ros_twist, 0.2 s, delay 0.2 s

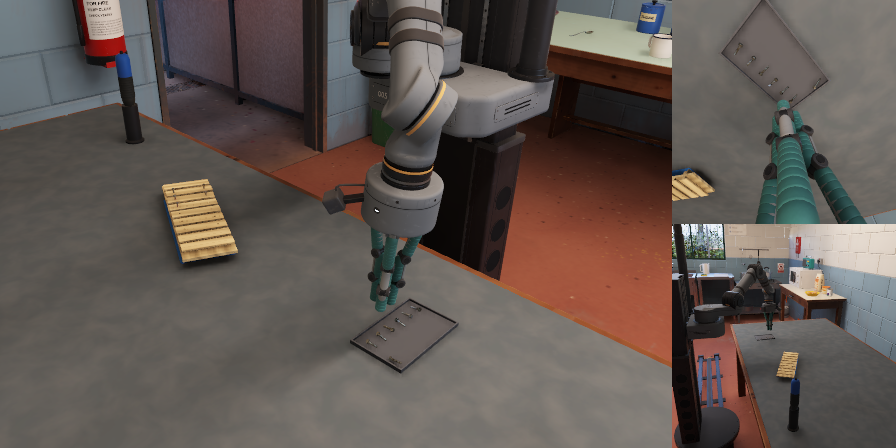R 503 308 79, 2 -11 -99, -6 99 -11, 10. Base. Camera 1059 791 612, -60 -63 -49, -73 68 1

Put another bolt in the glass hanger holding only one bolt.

twist: {linear: {x: -0.001, y: -0.002, z: 0.000}, angular: {x: -0.02, y: 0.02, z: -0.03}}
gripper: {position: 0.010}
cmd_vel: {linear: {x: 0.000, y: 0.000}, angular: {z: 0.00}}
